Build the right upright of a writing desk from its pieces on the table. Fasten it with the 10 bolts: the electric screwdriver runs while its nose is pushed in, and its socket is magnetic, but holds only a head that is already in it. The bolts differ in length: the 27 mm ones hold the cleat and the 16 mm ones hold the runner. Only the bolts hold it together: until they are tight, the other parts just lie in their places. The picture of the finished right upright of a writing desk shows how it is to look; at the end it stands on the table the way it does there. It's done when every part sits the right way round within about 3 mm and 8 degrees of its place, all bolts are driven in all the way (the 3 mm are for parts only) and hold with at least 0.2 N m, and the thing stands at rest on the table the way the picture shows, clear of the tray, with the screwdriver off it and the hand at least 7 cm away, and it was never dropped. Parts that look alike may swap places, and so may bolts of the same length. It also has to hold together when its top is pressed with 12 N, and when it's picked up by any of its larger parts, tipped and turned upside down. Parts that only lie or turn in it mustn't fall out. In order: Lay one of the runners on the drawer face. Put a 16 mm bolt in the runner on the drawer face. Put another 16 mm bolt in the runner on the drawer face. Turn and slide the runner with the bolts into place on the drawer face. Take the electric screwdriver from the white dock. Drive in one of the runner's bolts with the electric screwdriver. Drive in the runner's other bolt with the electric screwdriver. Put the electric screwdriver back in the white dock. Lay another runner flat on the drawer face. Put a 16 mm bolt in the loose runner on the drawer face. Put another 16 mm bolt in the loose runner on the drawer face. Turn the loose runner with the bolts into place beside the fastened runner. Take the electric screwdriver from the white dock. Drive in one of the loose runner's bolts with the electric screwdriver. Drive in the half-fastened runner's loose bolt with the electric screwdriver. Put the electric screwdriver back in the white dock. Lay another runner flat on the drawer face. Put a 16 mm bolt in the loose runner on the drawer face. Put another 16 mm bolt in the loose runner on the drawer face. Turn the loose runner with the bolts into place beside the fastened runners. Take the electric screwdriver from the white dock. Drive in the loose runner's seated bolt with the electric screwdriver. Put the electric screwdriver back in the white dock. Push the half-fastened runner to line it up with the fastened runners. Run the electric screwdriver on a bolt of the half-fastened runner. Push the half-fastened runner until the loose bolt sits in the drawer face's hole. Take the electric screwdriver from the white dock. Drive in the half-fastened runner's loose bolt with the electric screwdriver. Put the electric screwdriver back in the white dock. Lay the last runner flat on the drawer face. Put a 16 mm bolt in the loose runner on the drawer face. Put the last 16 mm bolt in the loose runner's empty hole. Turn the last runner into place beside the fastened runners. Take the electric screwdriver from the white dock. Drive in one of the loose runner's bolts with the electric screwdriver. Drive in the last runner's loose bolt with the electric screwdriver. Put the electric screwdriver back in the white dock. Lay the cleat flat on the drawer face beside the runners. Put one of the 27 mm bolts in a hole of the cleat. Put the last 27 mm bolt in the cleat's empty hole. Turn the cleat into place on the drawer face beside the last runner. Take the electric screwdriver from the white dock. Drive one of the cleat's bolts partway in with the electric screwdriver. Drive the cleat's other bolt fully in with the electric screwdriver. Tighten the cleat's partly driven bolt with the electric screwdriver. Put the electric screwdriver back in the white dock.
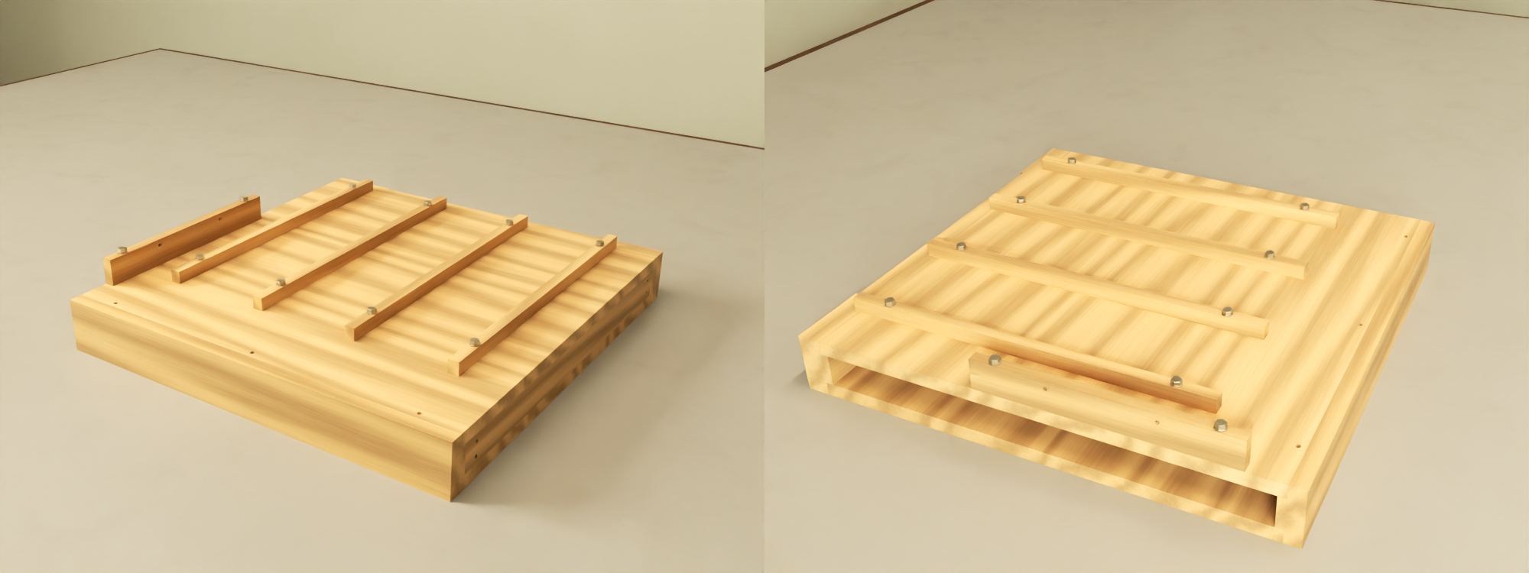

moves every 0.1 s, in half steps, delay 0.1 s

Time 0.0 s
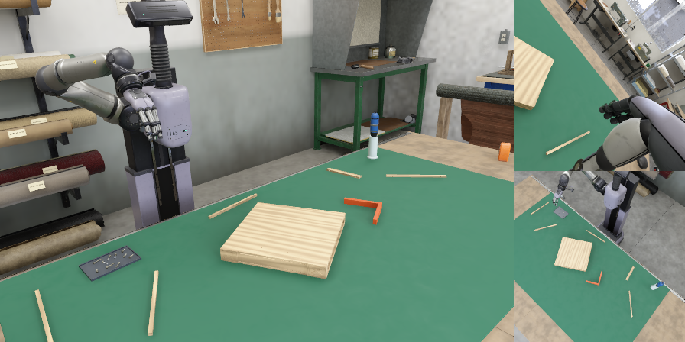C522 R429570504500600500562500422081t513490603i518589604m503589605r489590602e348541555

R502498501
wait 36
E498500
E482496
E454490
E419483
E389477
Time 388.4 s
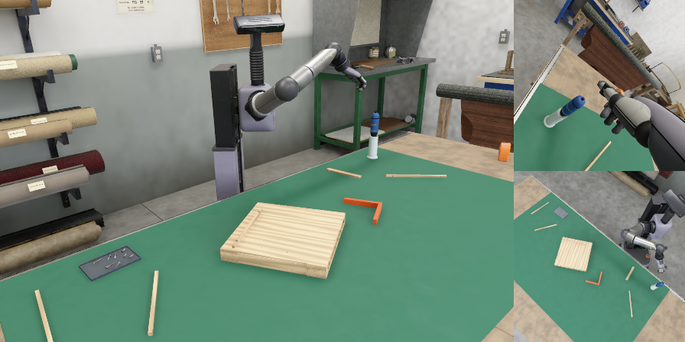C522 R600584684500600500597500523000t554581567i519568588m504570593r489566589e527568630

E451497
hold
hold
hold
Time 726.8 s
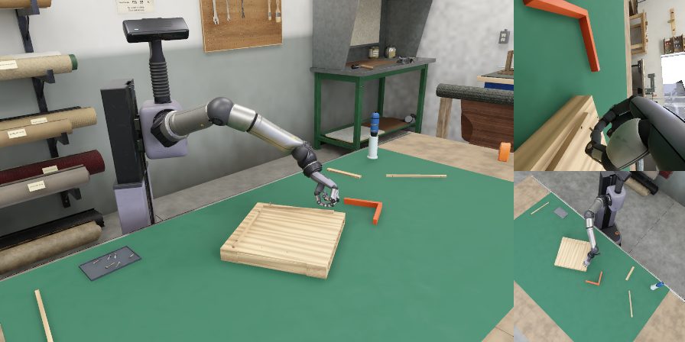C522 R551649541484589457593500464000t515534590i516545591m505536558r492535552e470571562

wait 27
R499498502497500501500
R498498504491500504500
R500500504483500507500
R499500506475500510500
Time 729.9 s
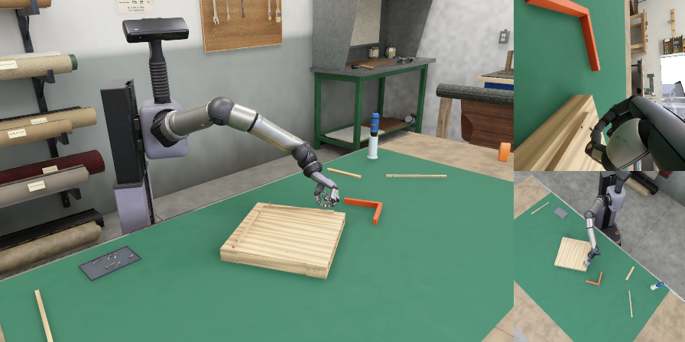C522 R550649541483587454593500464000t515534590i516545591m505536558r492535552e471571562

R499500506470500512500
R498498508469500513500
R498498508469500513500
R499498506467498512500
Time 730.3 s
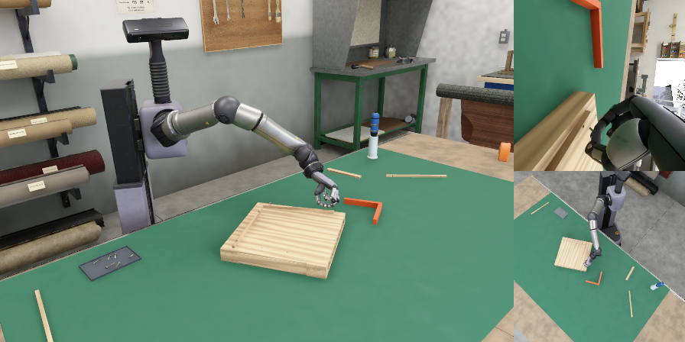C522 R550649541477578441593501464000t515534590i516545591m505536558r492535552e475572568

R499500506467498512500
R499500506467498512500e524522537
R501500507467500512500
R501500507466500514500
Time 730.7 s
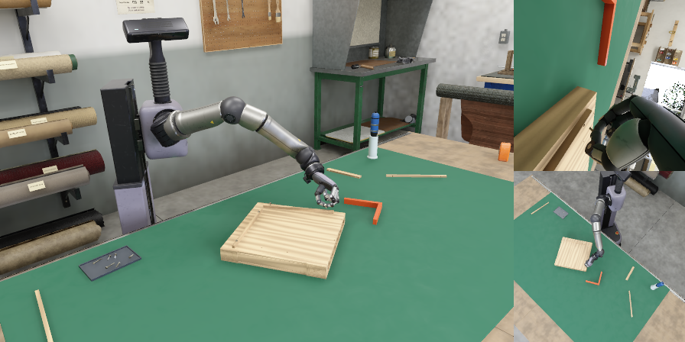C522 R550649541473564429594501465000t515534590i516545591m505536558r492535552e479574575

R501500507466500514500
R499500506467500512500
R499500506467500512500
R499500506469500513500
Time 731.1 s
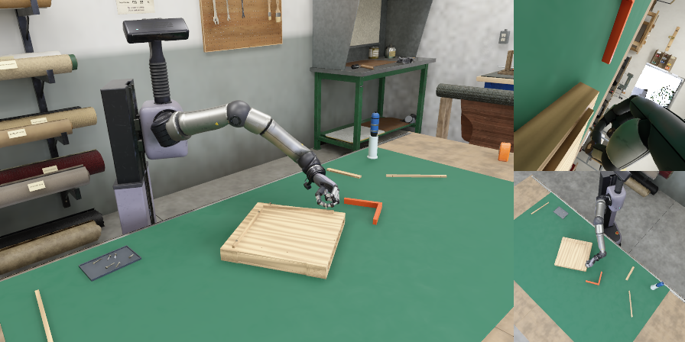C522 R550649541469548418594501465000t515534590i516545591m505536558r492535552e482578581

R499502506469500513500
R499502506470500512500
R499502506472500511500
R500500504480498508500
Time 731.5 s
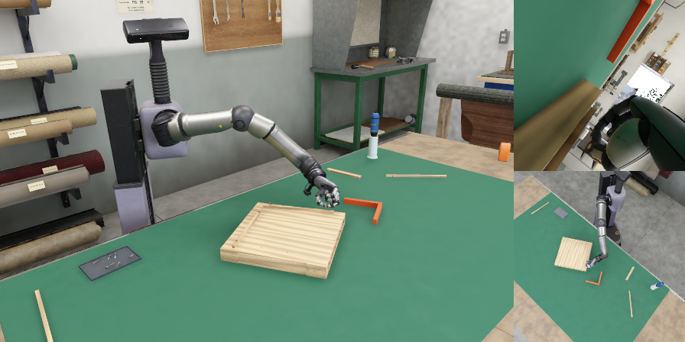C522 R550649542466532412593502465000t515534590i516545591m505536558r492535552e485584587

hold
hold
R497498501498500499500
hold
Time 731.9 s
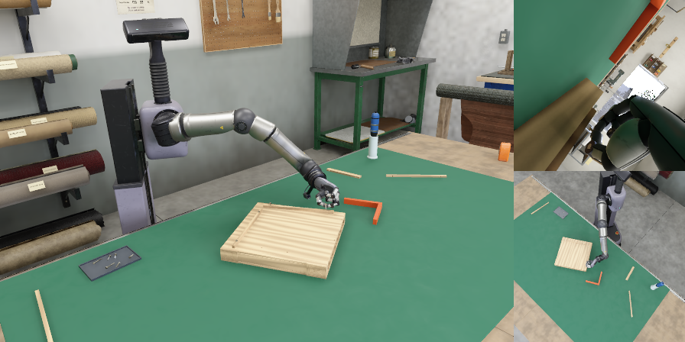C522 R550649542466525409594502465000t515534590i516545591m505536558r492535552e486587589

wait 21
R499498502
R500498504
hold
hold
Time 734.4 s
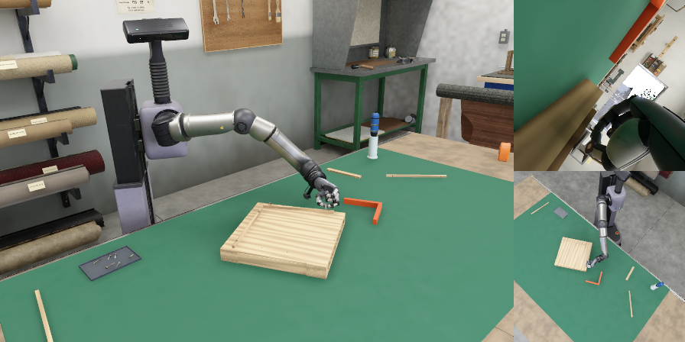C522 R551649542466525410594502465000t515534590i516545591m505536558r492535552e486587589

R499498502
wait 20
R497498501
R498500499
hold
hold
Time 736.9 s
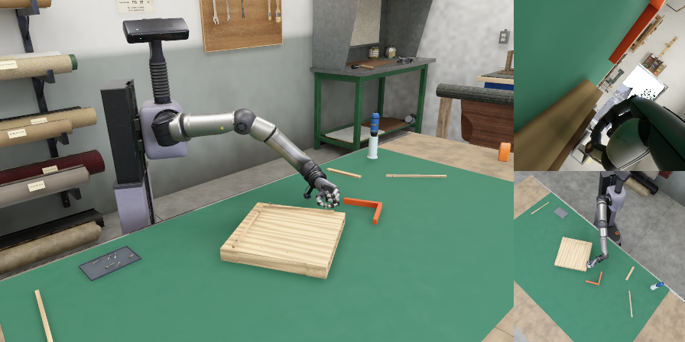C522 R551649542466525410594502465000t515534590i516545591m505536558r492535552e486587589

hold
R497498501
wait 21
R497502501
R497506501
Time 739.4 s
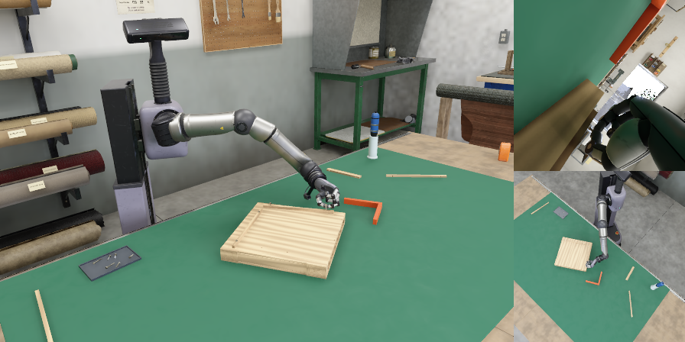C522 R551650542466525410594502465000t515534590i516545591m505536558r492535552e486588589

R499508502
hold
Rt500502499i500499500
hold
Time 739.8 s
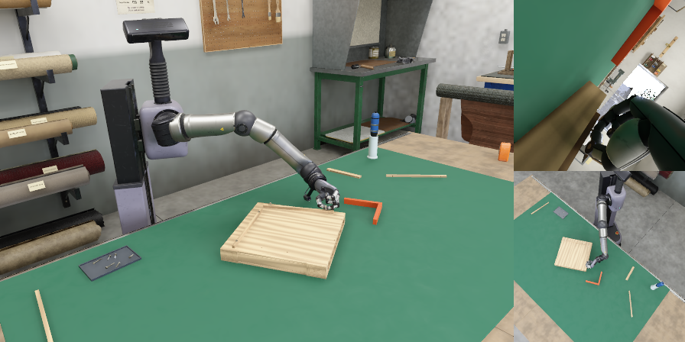C522 R551651542465525410594502465000t515534590i516545591m505536558r492535552e486589590

hold
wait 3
R497496501
R497492501
R497488501
